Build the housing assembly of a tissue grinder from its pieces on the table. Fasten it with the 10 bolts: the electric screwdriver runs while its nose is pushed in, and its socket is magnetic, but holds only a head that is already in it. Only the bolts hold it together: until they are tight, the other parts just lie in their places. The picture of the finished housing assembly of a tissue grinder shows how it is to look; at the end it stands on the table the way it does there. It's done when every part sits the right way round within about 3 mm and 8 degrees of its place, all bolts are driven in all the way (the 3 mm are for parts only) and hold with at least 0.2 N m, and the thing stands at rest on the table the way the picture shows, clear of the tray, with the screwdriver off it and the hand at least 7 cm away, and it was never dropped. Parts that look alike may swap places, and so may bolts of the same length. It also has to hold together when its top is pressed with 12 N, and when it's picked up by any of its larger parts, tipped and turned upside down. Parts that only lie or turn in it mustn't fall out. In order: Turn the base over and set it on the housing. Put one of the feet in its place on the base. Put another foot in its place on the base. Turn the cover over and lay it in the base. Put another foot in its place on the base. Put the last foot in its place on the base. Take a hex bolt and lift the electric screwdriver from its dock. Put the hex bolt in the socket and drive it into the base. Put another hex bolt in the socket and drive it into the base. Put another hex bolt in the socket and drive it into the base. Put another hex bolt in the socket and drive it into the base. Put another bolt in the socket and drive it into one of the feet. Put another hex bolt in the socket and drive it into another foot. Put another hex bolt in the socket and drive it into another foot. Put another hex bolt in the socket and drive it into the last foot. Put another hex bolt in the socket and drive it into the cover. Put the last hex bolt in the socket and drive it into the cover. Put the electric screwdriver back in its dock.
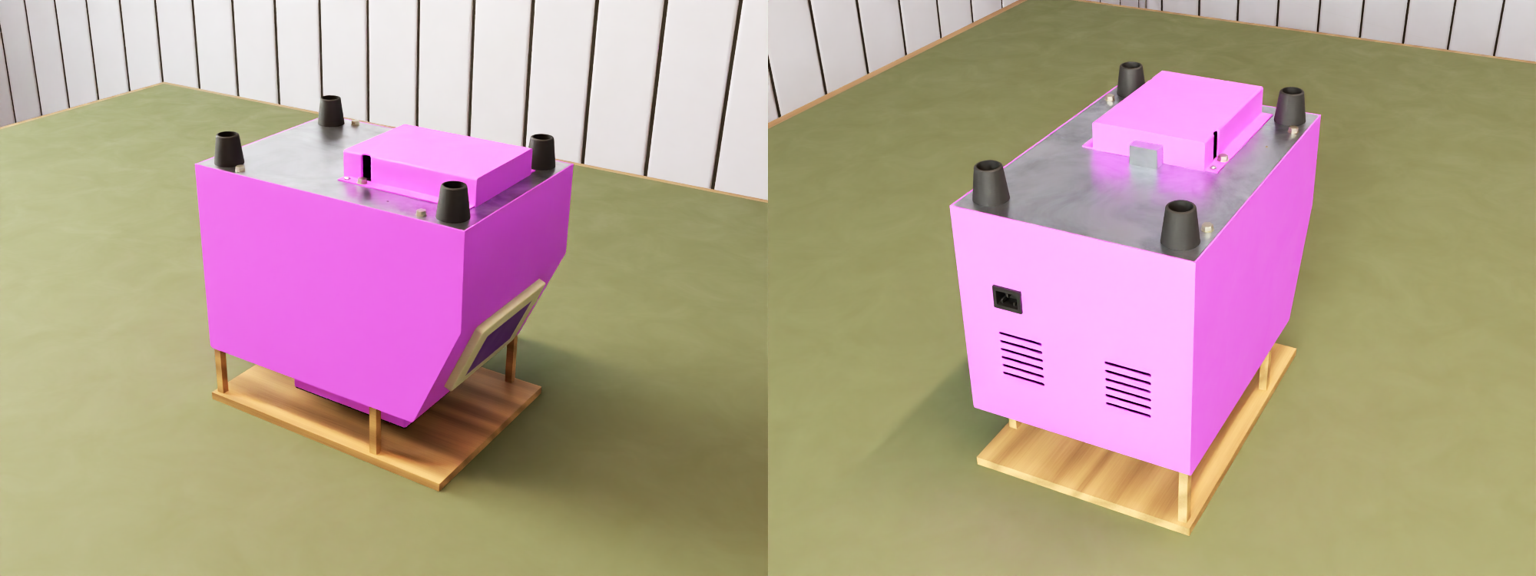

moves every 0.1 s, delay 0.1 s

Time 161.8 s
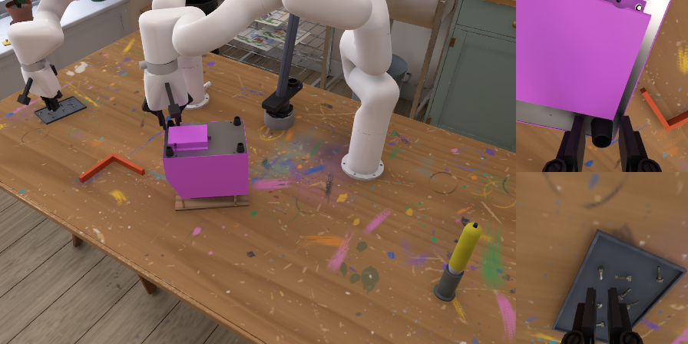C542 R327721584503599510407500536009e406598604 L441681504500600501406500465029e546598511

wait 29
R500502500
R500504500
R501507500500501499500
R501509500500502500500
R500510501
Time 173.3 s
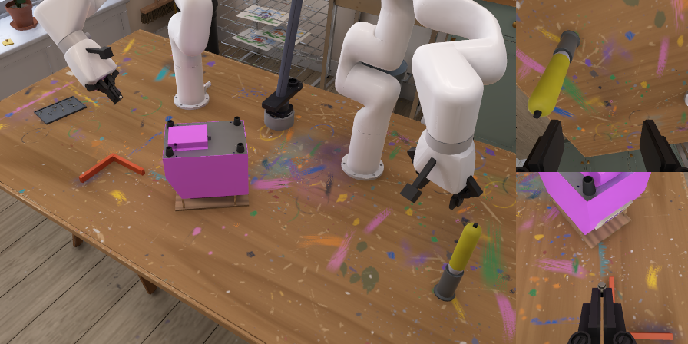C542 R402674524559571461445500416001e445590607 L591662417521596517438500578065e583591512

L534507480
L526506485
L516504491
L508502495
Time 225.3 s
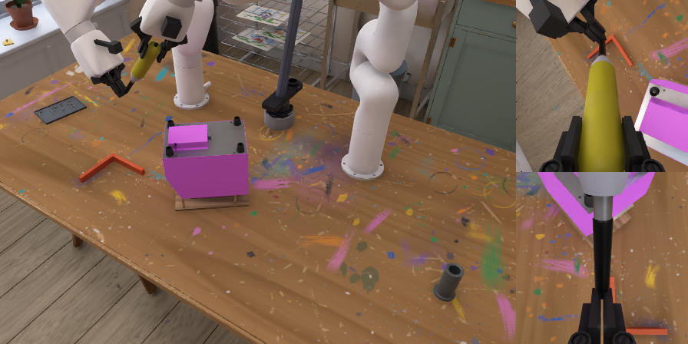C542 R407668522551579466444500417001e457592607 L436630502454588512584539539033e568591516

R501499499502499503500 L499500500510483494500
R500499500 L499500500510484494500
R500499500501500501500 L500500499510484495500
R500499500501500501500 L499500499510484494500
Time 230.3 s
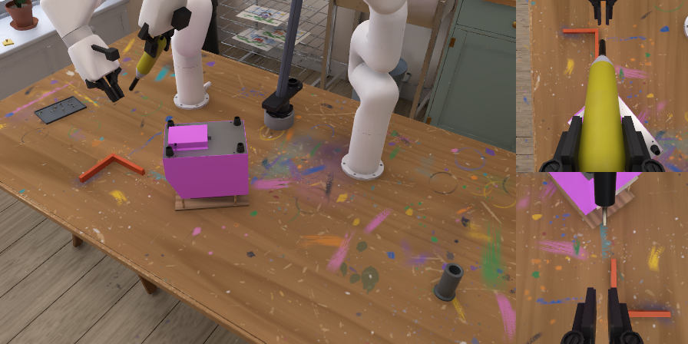C542 R400676528548582468445500417010e454591605 L443623500469593518559504580033e563592514

R469518531 L529488502486518497500
R467518536501501500500 L531489504484520496500
R468518538505504500500 L531492505484521495500
R467518538509508500500 L531496506485522494500
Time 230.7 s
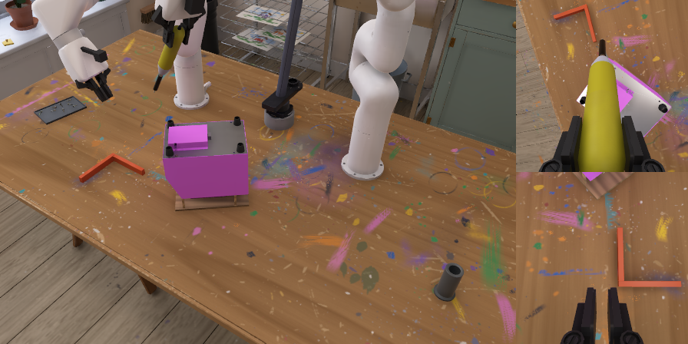C542 R388682540548582469444501417010e448591605 L454620500476597506577515562033e568591516

R467518538513513500500 L532497509485522493500
R466519540518519501500 L532498510485522492500
R469520539522523501500 L530502511486522491500
R469521540524526502500 L529506510487521491500
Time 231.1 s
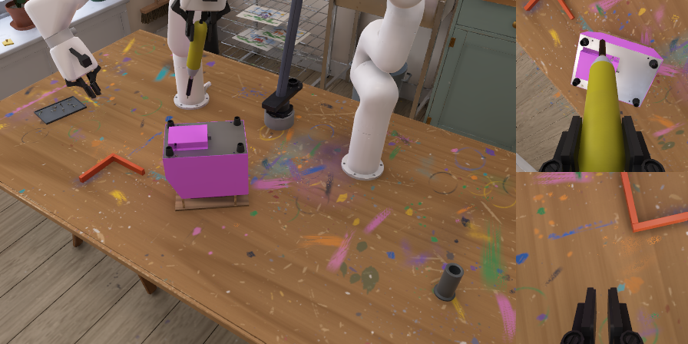C542 R375690556542588477428517433010e440590604 L466619504486599491594516532033e575590518

R469522541524529503500 L526509512489520491500
R468523541524530505500 L524512512490518491500
R469523540523530507500 L519512509492515492500
R469524539522530508500 L515510506494511494500
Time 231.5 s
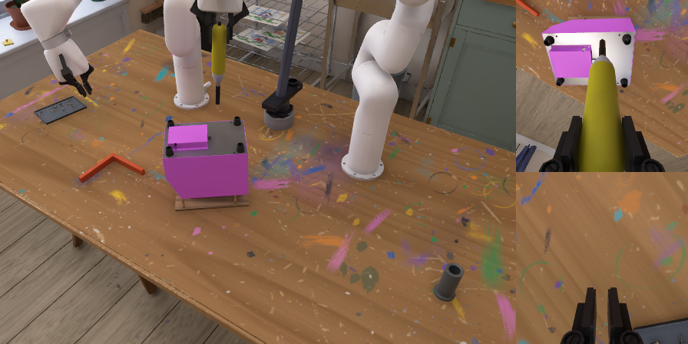C542 R360701575530595494406529482010e431591605 L478624509495597477600505500033e583590520

R469526539521531509500 L510507504497506496500e505500497
R470529539520531510500 L506504503499503498500
R472528536518529512500 L503501500
R476526531515525511500 L501499501500500500500
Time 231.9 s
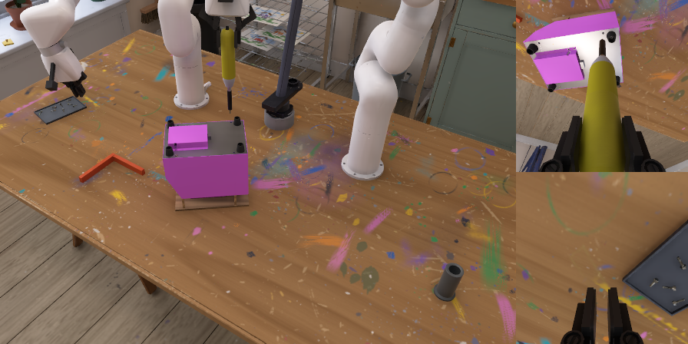C542 R348712591519598511406515530010e422593606 L481626510497597474600501494033e585590519

R481523525512520509500
R485519518509514508500
R490512510505508506500e489504504
R494507505503504503500
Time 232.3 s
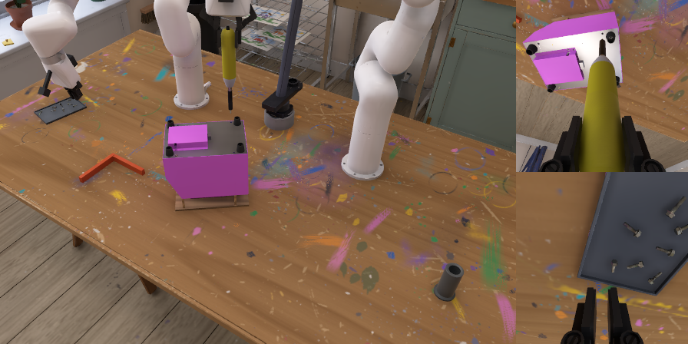C542 R342720599513597520413502550010e415594607 L481626510498596474600501494033e585590519

R497503501
hold
hold
hold
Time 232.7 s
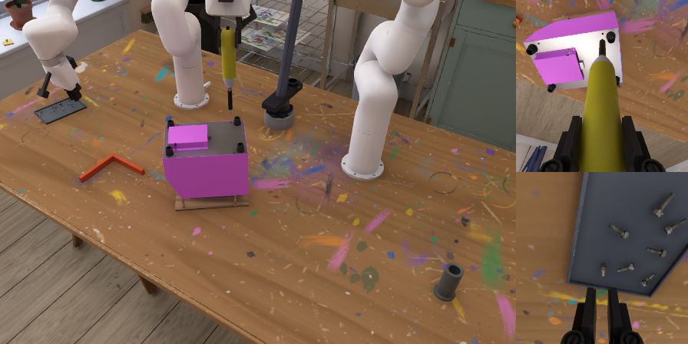C542 R341721600512597521414500552010e413595608 L481626510498597474600501494033e585590519

hold
hold
hold
hold
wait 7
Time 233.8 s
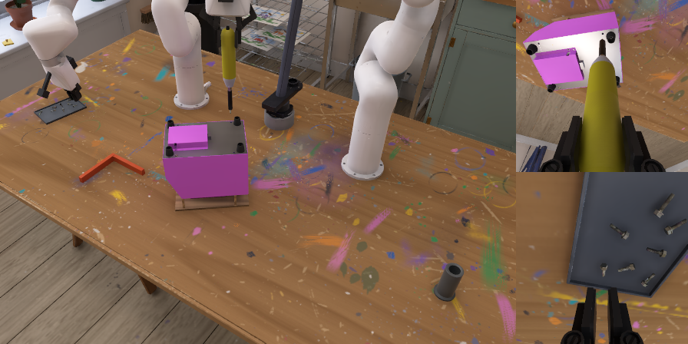C542 R341721600512597521414500551010e413595608 L481626510498597474600501494033e585590519

hold
hold
hold
hold
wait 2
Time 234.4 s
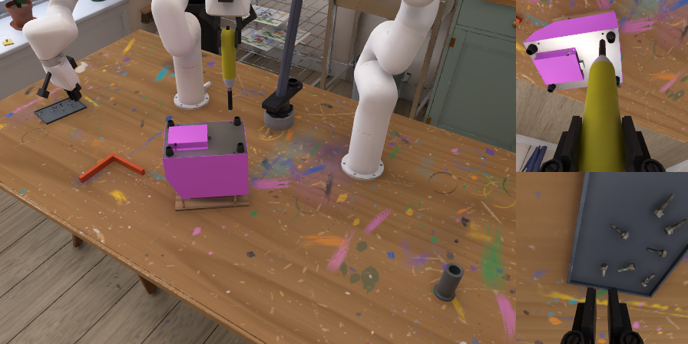C542 R341721600512597521414500551010e413595608 L481626510498597474600501494033e585590519

hold
hold
hold
hold
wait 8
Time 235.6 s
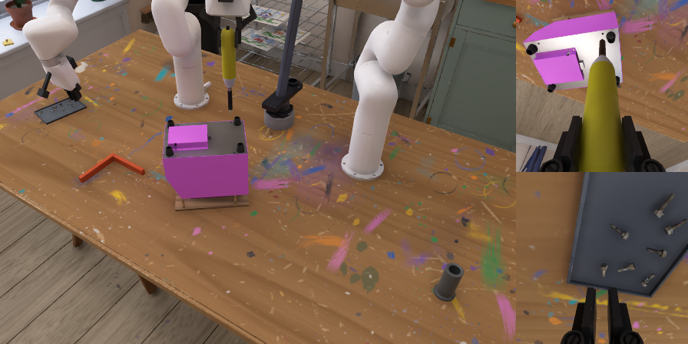C542 R341721600512597521414500551010e413595608 L481626510498597474600501494033e585590519

hold
hold
hold
hold
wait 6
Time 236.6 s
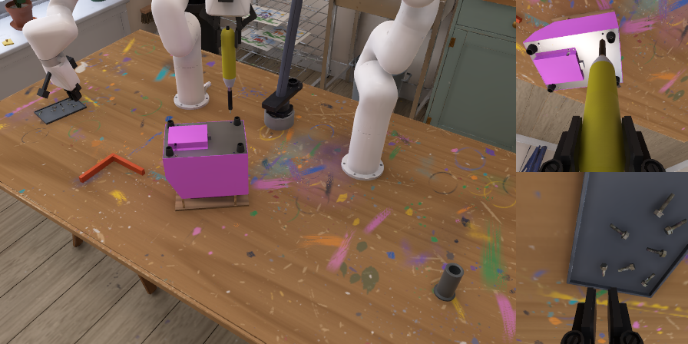C542 R341721600512597521414500551010e413595608 L481626510498597474600501494033e585590519

R500501500 L500501500
R500503500 L500504500
R500507500 L501508500
R500510501 L501510501
R500511501 L501510501
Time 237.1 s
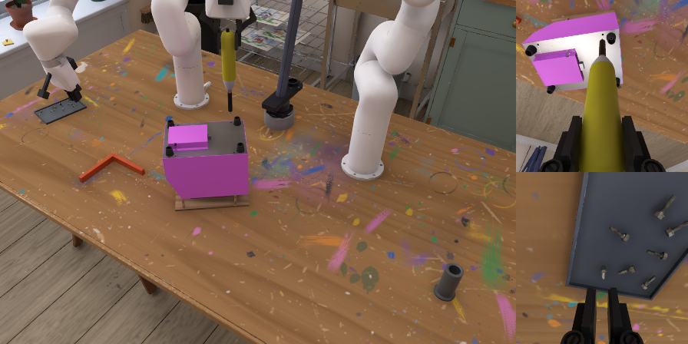C542 R341723600512597521414500551010e411596608 L481629510498597474600501494033e586591519

R500510500500501500500 L500509500
R500507499 L500507500
R500505501 L500506500
L500503500
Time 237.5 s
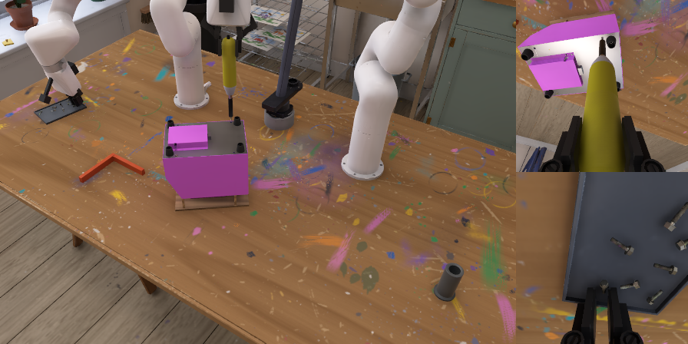C542 R341726600513597521415500552009e409597608 L481633510498597474600501494033e587591519

R500503501500500499490 L500503500
L500502500
L500501500
R501503501500500500500
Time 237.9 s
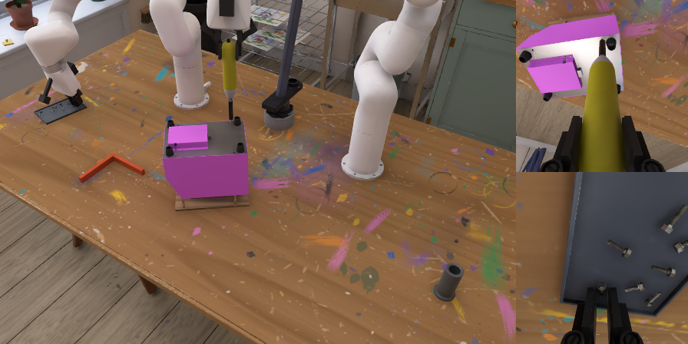C542 R340727600513597521415500552009e409597608 L481634510498597474600501494033e587591519

R502502501
hold
hold
hold
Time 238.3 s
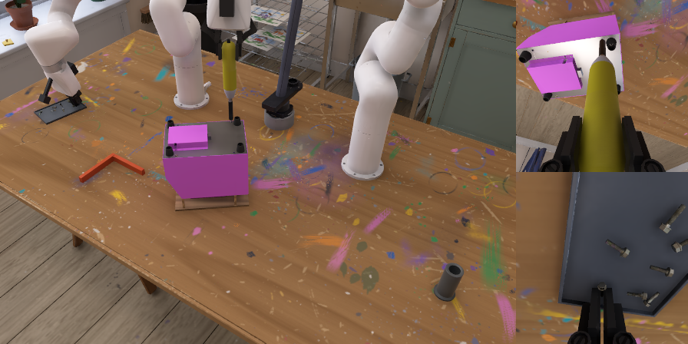C542 R340727600512597521415500552002e409597608 L481635510498597474600501494033e587591519

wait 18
R502500500 L500500500
R502497500 L499502501
R502493500 L500504501
R500488499 L500504501
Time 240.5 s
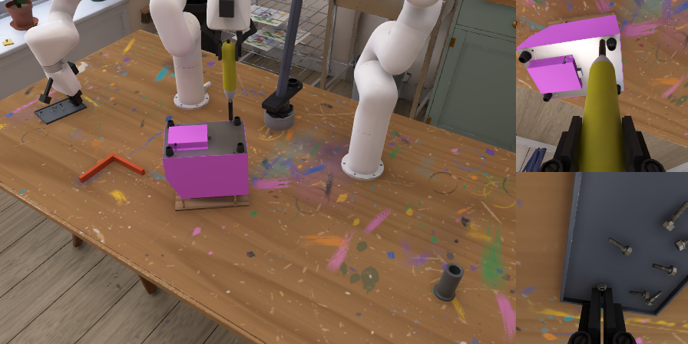C542 R341727600513597521415500552001e409597608 L481635510498597474600501494033e587591519

R502482498 L500505500
R505477494 L500507500
R509471488 L500508500
R513469481 L500508500
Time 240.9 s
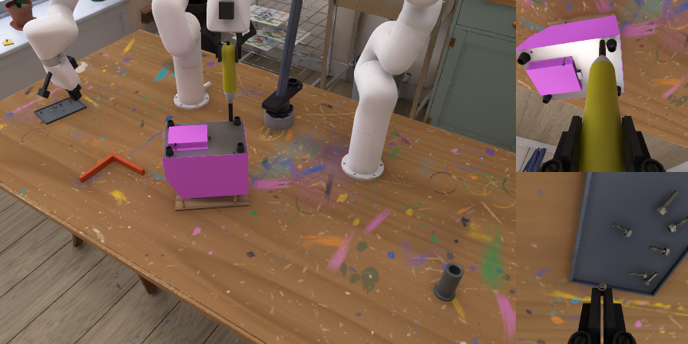C542 R342719599512597521415500552001e415595608 L481636510498596474600501494033e587591519

R518466475500499499500 L500508500
R522469471499498498500
R526471466497495497500
R528473464495492495500 L500507499
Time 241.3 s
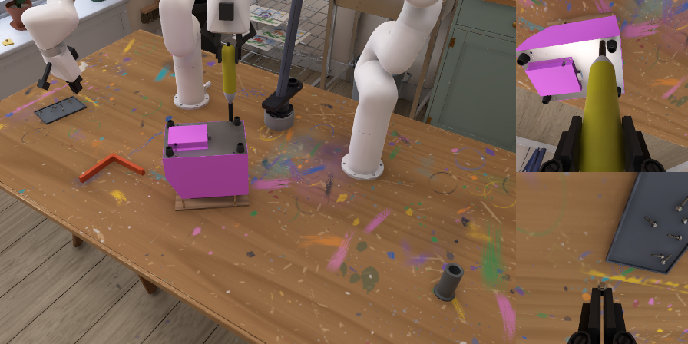C542 R349707590513597520414501551001e428591605 L481637510498596474600501494032e587591519

R531474461492486493500
R532476461489481491500 L500507499
R532476459485475489500 L500507500
R533478458482472488500 L500508500
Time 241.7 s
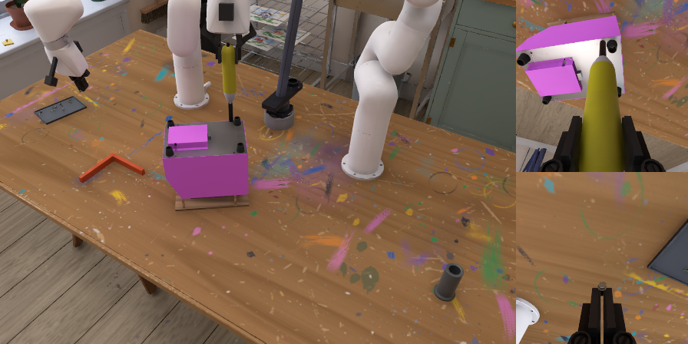C542 R361696574517598513406512533001e440590604 L481637510498596474600501494033e587591519

R532479458480471489500
R532480457478470490500
R532481458477470492500e510501501
R532482461476471493500
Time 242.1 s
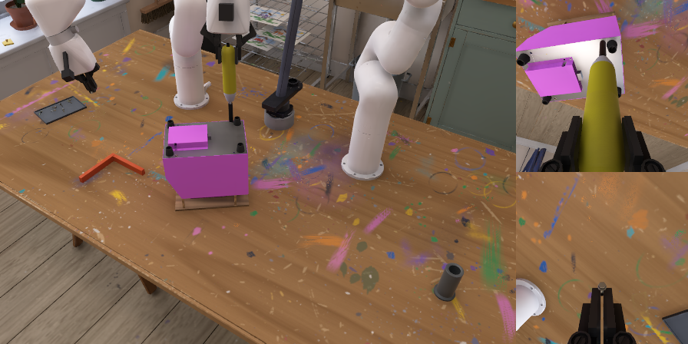C542 R377686555531595495406530481001e447590606 L481637510498596474600501494033e587591519

R532483460475471495500 L500508500
R532484460474472496500
R532485461475474498500
R531485463477477499500
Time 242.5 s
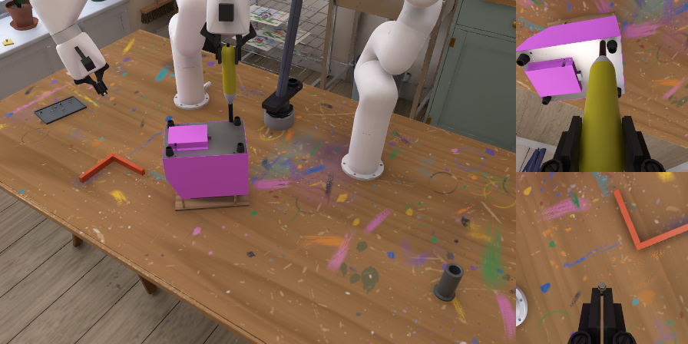C542 R389680540541589480422523441001e449591607 L481637510498596474600501494033e587591519

R527487469481482500500
R522490475485486500500 L500508501
R513494484490492500500
R508497491495496499500
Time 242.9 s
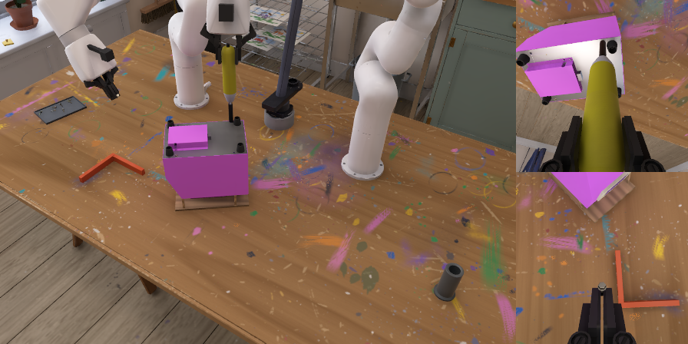C542 R400674527548582469442504419001e451591609 L481637510498596473600501494033e587591519

R503499496498499499500 L500508500
hold
L501508500
hold
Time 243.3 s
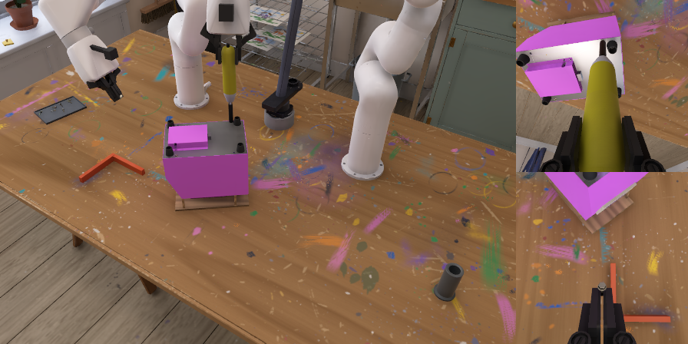C542 R402673525550580467445500417001e450591609 L481638510498596473600501494033e587591520

hold
hold
L500508499
hold
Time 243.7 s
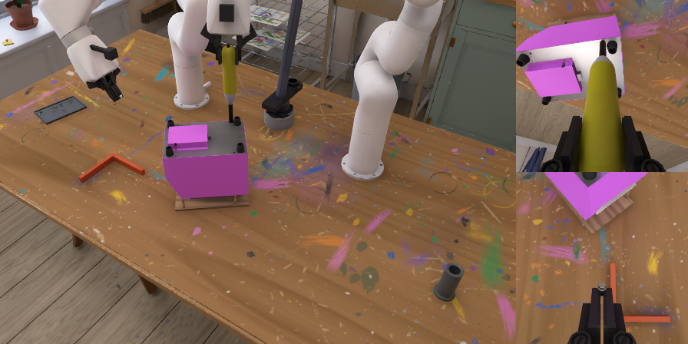C542 R402673525550580467445500417001e450591609 L481638510498596473600501494033e588591519

hold
L501508500
hold
hold
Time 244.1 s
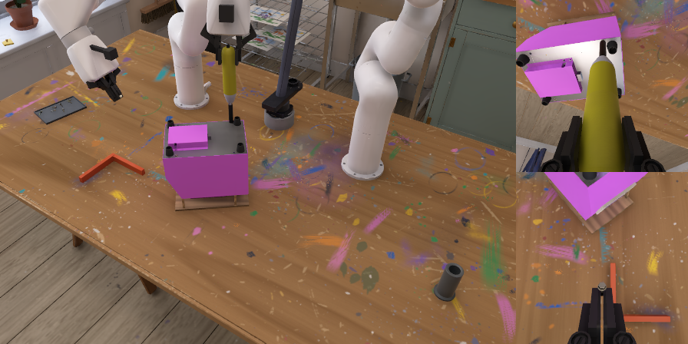C542 R402673525550580467445500417001e450591609 L481638510498596474600501494033e588591519

hold
hold
L500508500
hold
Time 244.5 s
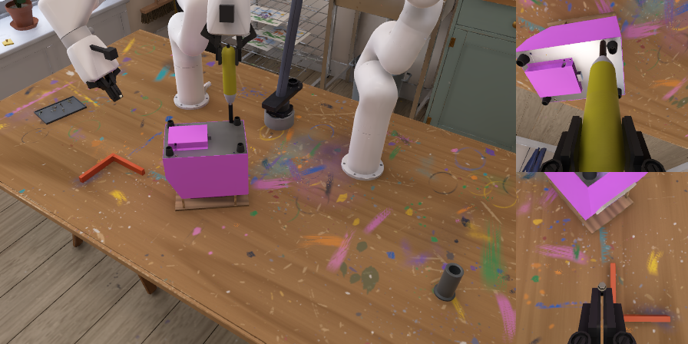C542 R402673525550580467445500417001e450591609 L481638510497596473600501494033e588591519

hold
hold
hold
hold
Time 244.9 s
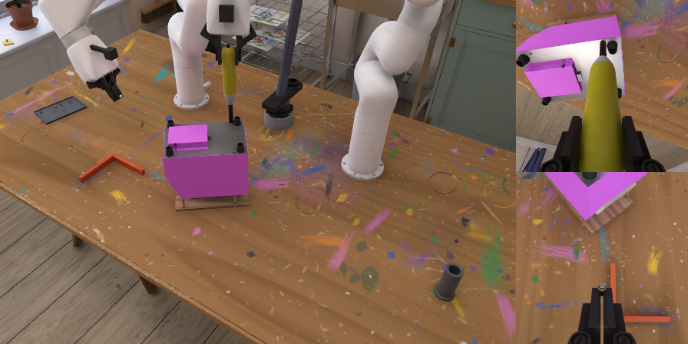C542 R402673525550580467445500417001e450591609 L481638510498596473600501494033e588591519

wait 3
L500507500
L500505500
L500501499
L501496499
L501491499
L501485500
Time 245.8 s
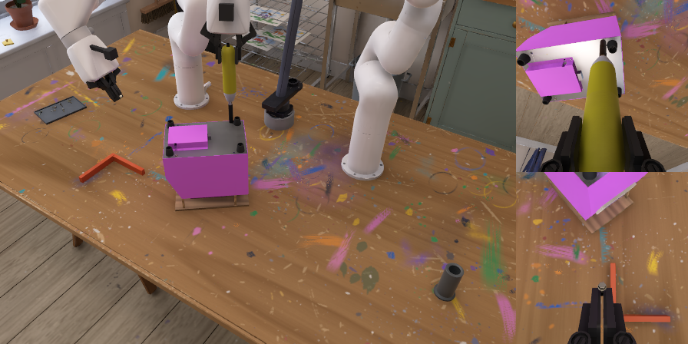C542 R402673525550580467445500417001e450591609 L481637510498596474600501494033e588591519

L499476500500501500500
L496475500501502502500
L490475498503504505500
L481476495505506509500
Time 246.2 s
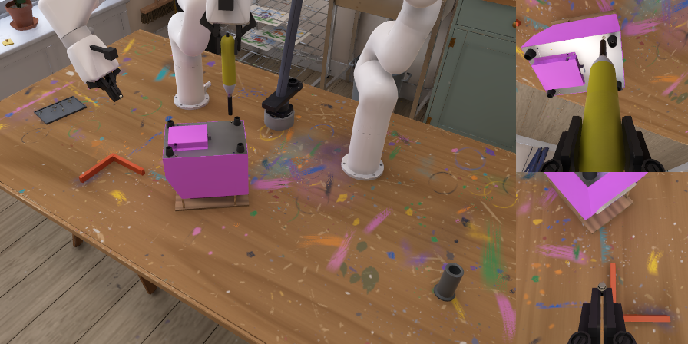C542 R402673525550580467445500417001e450591609 L480628510495597475600503492033e587591519

L472480492506509513500
L463486490507512518500
L457492489508513521500
L452500488509514522500
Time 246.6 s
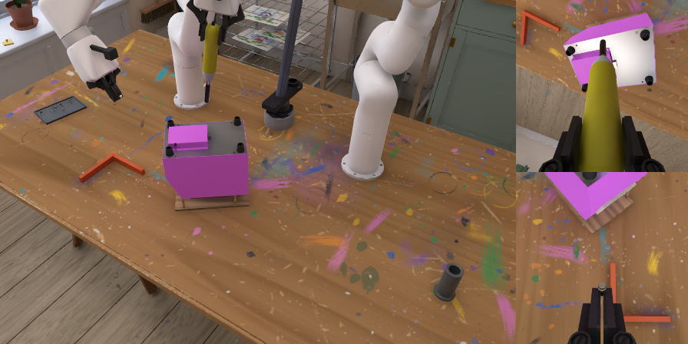C542 R402673525550580467445500417001e450591609 L470622507477596484596520482033e587591519

L450506490508514522500
L453511491507513521500
L457514495506511520500
L464515496504508516500
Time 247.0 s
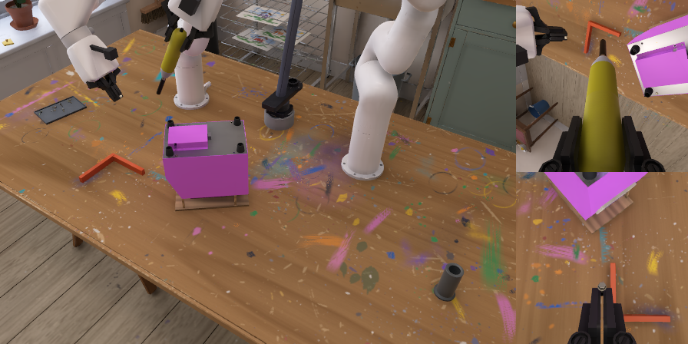C542 R402673525550580467445500417001e450591609 L450624503449586502581549468033e586591516

L472511499502506512500
L482507501501503507500
L489505500501501504500
hold
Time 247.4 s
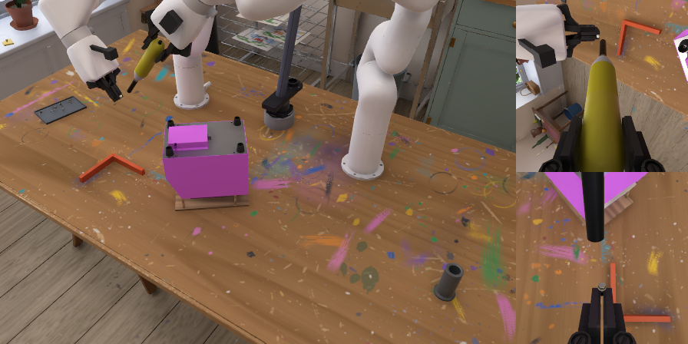C542 R402673525550580467445500417001e450591609 L438629502436576510569563464033e580590515

hold
hold
hold
L500499501
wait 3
L500499500501500501500
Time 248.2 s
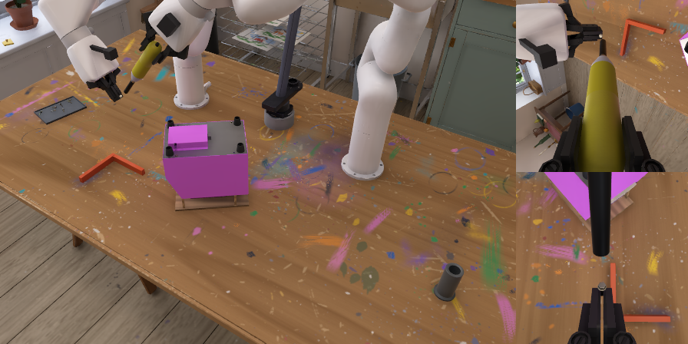C542 R402673525550580467445500417001e450591609 L437630503435575511568564464033e580590515

hold
hold
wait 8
R501499499
R502497498
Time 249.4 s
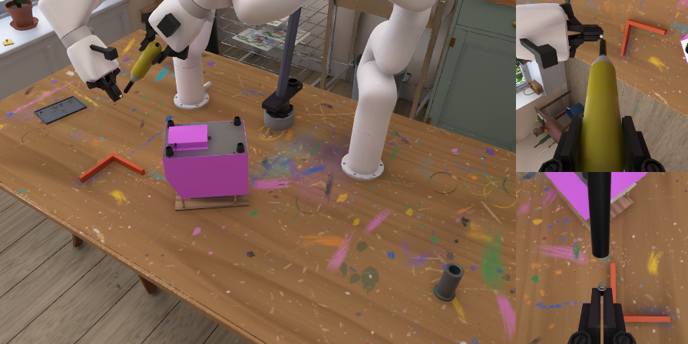C542 R402673525550580467445500417001e450591609 L436630503435575511568564464033e580590515

R505495497
R506493496
R507493495
R506493495
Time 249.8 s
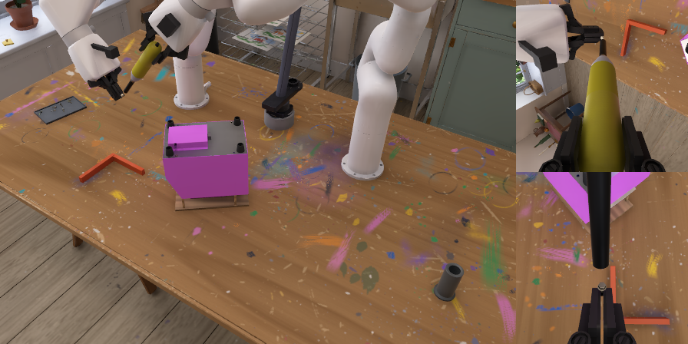C542 R404671524550580467445501417001e452591610 L436630502435575511568564464033e580590515

R506494496
R503494497
R502495498
R502496499
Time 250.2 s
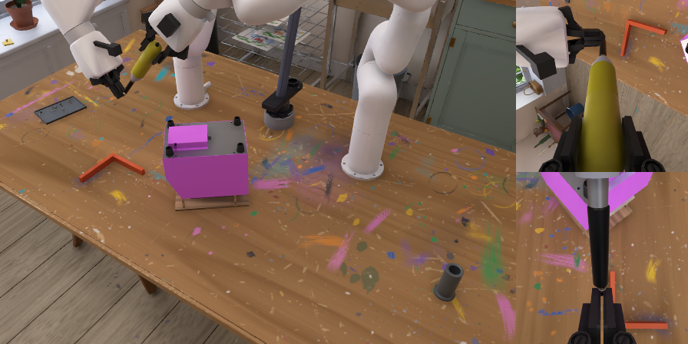C542 R406669522550580467445500417001e453591610 L436630503435575511568564464033e580590515

R503497499
R503497499
R503498499
R502499499
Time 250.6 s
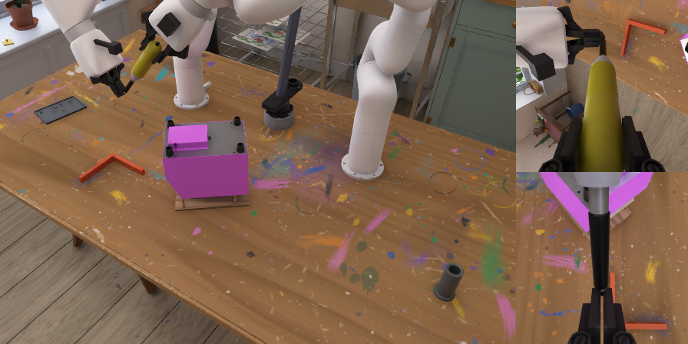C542 R407668522550580467445500417001e453591611 L437629502435575511568564464033e580590515

R502500499
R502500499 L499501500501499500500
R502500499500500501500 L499501500504496499500
L498501500506492497500
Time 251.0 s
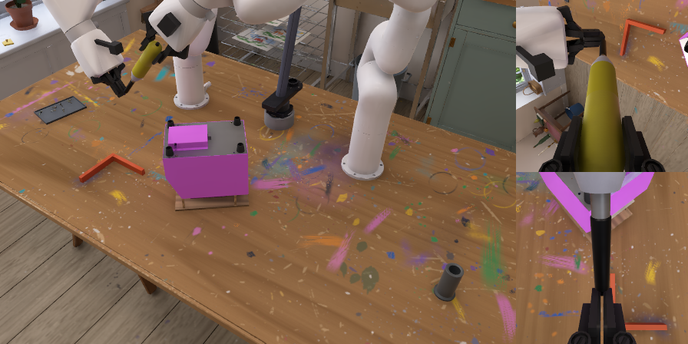C542 R407668522550580467445500417001e454591611 L437630502435575511569564465033e579590515

R502498499501499502500 L498500501508488496500
L498500502509486495500
R502498499501500502500 L499501500511485495500
R501499500501500502500 L498501501511484495500
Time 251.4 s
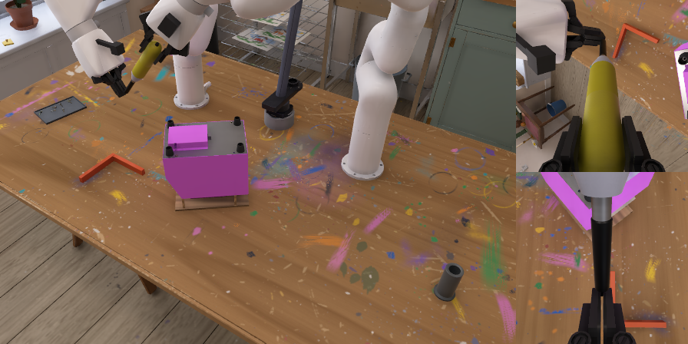C542 R408668522548582468445500417001e455592611 L437629502439579509577561481033e578590516

L498501501510484495500
R501499499501499501500 L498500501510484495500
R501499499501500502500 L499500499511484495500
R501499499501500502500 L499499500511484495500
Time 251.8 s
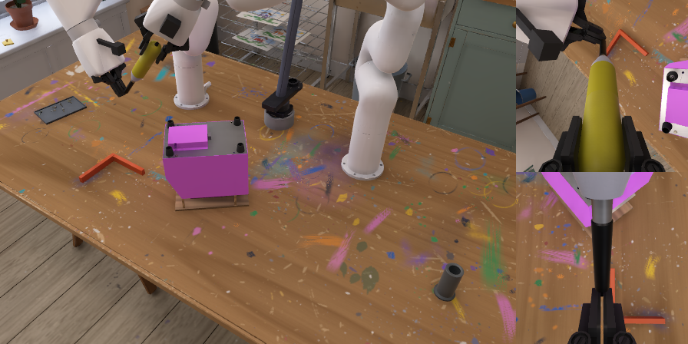C542 R407668522546584470445500417001e455592611 L437630502445583509584554507033e574590516

R501499500501500502500e505501498 L499499501511484494500
R501499500502499502500 L499500500510484495500
R501498500502500503500 L499499500510484495500
R501498500502500503500 L498500500511484495500
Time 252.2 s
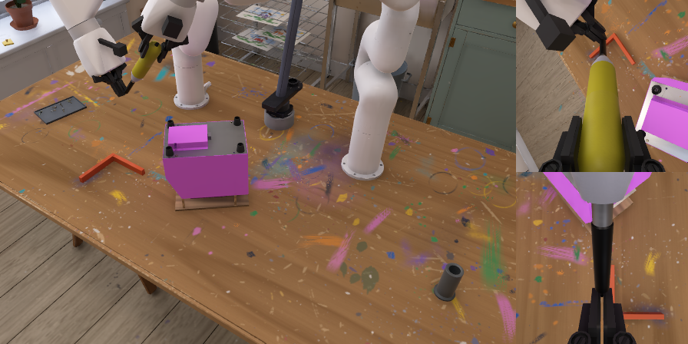C542 R407667522543586472445500417001e457592611 L437630502451587510584543533033e571591516

R501498500502500503500 L498500500511484494500
R501498500502499502500 L498501500511484495500
R501498500501499502500 L499501500510483495500
R501499500501500501500 L498501500510483494500
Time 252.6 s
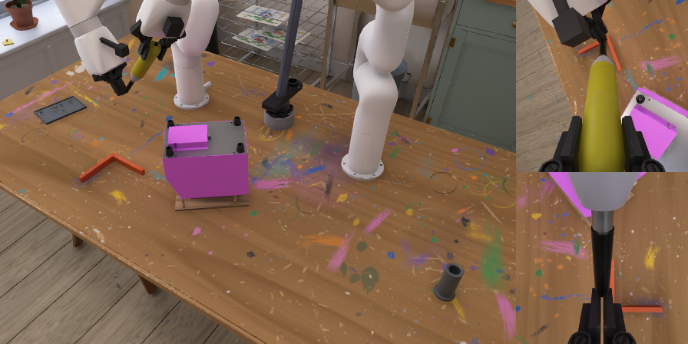C542 R407667522539589474445500417001e458592611 L437629502458590513578529556033e566591516

L498500499510484494500
L498501499510484495500
L499501499510484495500
L499501499509485495500
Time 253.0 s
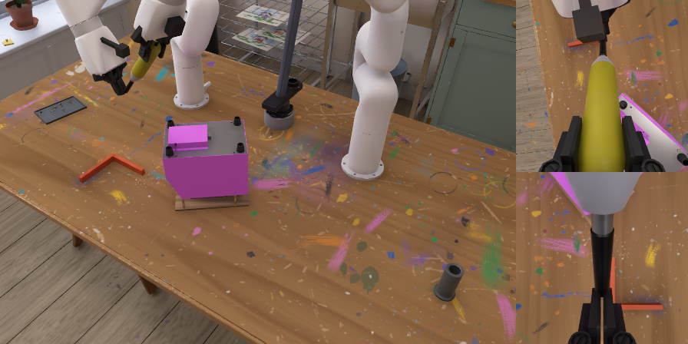C542 R407667522537589475444500417001e459593611 L436630502464591519564510577033e561592515

L499501499507488497500
L499501499504492498500
hold
hold
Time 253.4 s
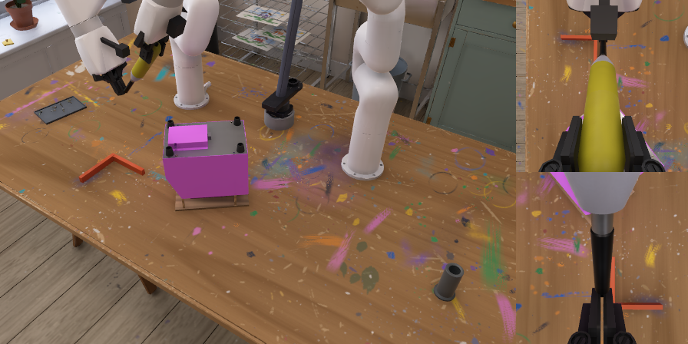C542 R407667522537589475445500417001e459593611 L437630502467592522553499585033e559593515

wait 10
R500499500
R500500500 L499501499499499502500
L499501499497502503500
R500500500 L499500499494506504500
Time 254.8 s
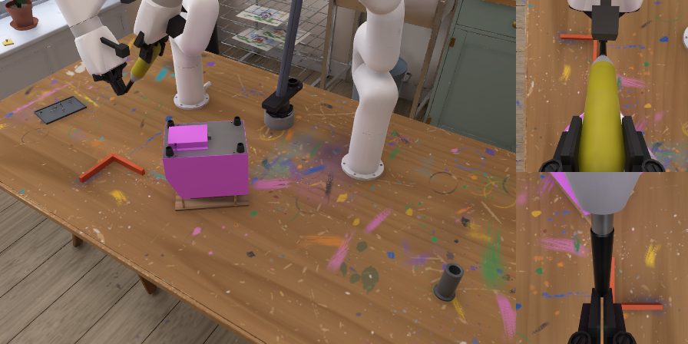C542 R407667522537589475445500417001e459593611 L437630502466591522553499585033e560593515

L499500499492510506500
L499501499490512507500
L499500499489514508500
L499500499489514508500
